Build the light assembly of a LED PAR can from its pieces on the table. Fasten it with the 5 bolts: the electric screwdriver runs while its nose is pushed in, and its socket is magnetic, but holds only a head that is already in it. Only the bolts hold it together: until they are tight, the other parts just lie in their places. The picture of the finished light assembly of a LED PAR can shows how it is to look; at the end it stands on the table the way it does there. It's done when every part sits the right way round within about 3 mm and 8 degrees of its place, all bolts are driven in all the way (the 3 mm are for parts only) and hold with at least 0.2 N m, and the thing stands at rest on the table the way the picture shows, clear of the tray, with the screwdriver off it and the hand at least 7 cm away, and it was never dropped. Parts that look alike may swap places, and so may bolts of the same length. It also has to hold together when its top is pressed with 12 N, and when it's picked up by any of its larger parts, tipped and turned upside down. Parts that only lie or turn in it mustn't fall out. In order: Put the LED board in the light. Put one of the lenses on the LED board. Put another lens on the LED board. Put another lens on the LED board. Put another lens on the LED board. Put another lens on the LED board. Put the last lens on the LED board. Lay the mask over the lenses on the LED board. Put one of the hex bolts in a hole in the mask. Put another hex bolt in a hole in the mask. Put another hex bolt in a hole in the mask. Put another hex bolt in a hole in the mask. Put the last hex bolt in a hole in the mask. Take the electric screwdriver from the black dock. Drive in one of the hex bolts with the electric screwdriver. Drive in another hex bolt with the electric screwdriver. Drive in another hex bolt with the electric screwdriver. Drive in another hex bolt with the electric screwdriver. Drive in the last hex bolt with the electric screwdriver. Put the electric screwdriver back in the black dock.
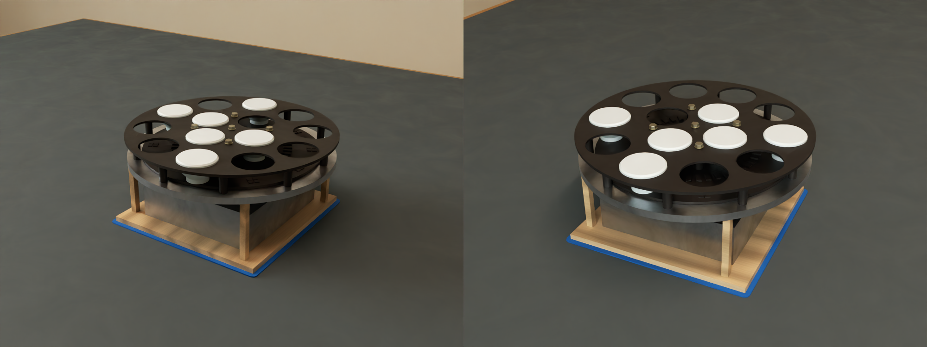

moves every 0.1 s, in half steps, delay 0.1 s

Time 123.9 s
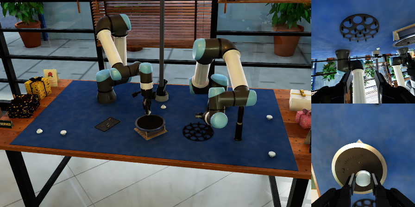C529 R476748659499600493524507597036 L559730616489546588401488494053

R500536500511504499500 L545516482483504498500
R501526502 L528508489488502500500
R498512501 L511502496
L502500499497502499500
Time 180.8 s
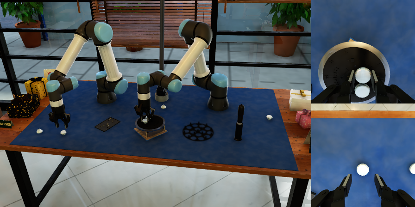C529 R339763651499600500402499519053 L471756650498600500410498544035

L500500500500534500500
L500500500498530501500
L500502500498518501500
L500502500500506500500
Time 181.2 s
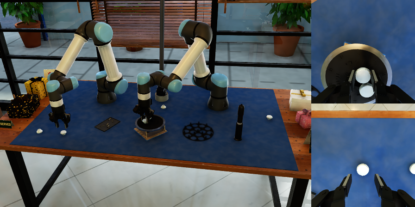C529 R339763651499600500402499519053 L471756650498600500423498564035

L500504500
L500504500
L500506500
hold
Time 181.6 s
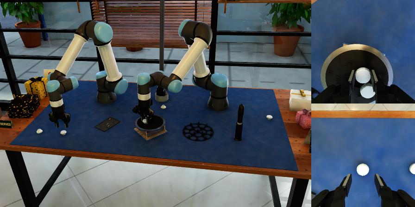C529 R339763651499600500402499519053 L471756650498600500424498565035

L500500500
hold
hold
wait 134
L500500500500500500514
